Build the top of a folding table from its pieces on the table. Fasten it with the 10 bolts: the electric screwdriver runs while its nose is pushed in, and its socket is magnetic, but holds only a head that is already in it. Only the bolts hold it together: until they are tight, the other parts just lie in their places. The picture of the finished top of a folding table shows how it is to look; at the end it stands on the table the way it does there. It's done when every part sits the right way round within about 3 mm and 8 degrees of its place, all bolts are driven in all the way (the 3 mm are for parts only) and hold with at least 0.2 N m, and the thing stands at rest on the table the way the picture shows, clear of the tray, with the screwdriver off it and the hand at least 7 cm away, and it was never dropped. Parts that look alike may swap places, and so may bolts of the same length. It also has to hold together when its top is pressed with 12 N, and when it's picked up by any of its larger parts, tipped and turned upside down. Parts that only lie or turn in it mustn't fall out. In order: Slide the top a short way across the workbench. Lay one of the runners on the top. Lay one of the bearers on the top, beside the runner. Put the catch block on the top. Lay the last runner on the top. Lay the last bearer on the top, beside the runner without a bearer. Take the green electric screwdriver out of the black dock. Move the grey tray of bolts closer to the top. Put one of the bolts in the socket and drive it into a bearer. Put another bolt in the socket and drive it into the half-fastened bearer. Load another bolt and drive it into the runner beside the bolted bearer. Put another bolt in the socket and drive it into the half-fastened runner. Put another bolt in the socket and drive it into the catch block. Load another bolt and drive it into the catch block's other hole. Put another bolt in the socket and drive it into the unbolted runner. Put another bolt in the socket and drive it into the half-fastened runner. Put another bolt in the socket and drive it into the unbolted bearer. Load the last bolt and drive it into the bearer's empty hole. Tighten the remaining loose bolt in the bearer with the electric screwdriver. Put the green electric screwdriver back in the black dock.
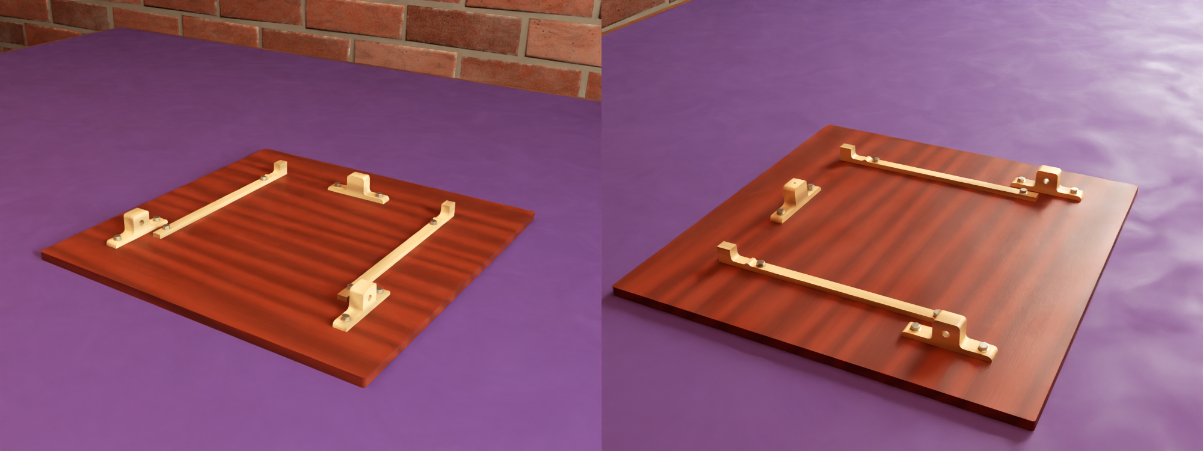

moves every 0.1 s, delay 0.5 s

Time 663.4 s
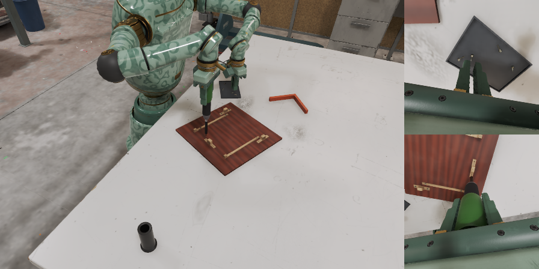C543 R504649455499600500455500411036e435606438 L539694541499600500459499591008e560626609

hold
hold
hold
hold
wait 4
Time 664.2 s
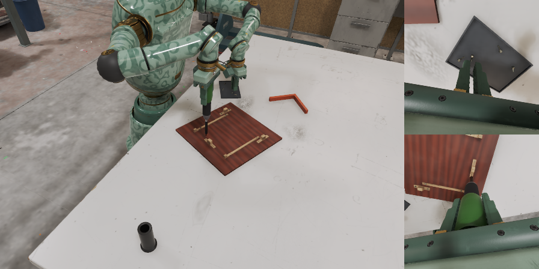C543 R504649455499600500455500411036e435606438 L539694541499600500459499591008e560626609

hold
hold
hold
hold
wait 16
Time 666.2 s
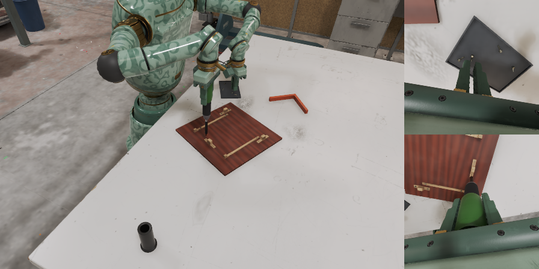C543 R504649455499600500455500411036e435606438 L539694541499600500459499591008e560626609

hold
hold
hold
hold
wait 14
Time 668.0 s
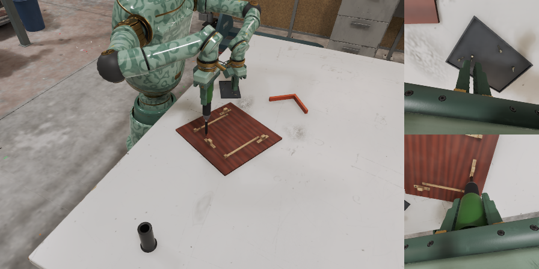C543 R504649455499600500455500411036e435606438 L539694541499600500459499591008e560626609

hold
hold
hold
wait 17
R499501501 L500501501500499499500
